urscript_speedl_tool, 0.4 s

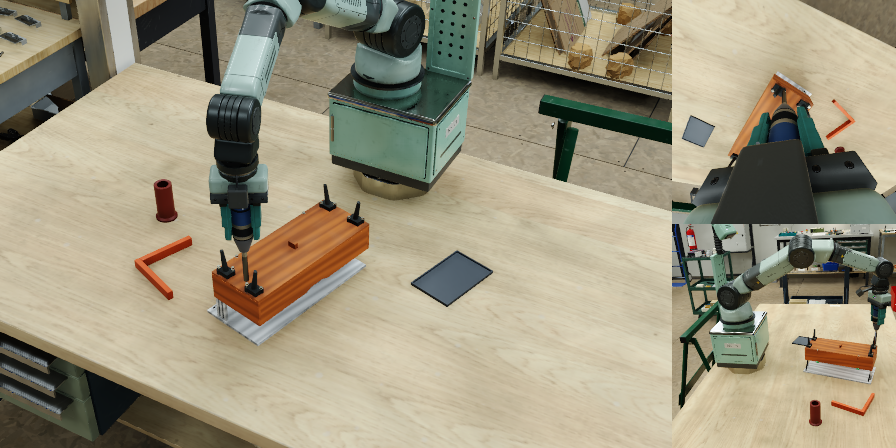R -160 982 1272, 0 100 0, -100 0 -3, 37. Camera 1239, 0 61 80, 100 0 0

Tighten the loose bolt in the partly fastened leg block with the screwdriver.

speedl(in_tool([0.000, 0.000, 0.017, 0.00, 0.00, 0.00]), a=5)
rq_move(181)
